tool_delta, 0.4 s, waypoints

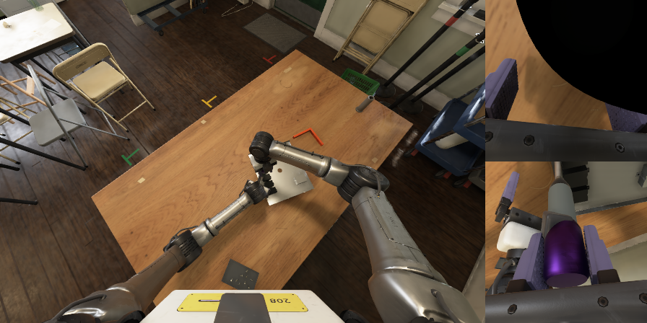R 96 676 224, 17 96 -21, 92 -8 37, 37. L 78 819 174, 15 94 31, 90 0 -43, 94. Base. Head 0 69. Camera 884, 0 93 36, 100 0 0

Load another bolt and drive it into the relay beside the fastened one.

R498497501499500500498 L498500500 B499500500 E504500
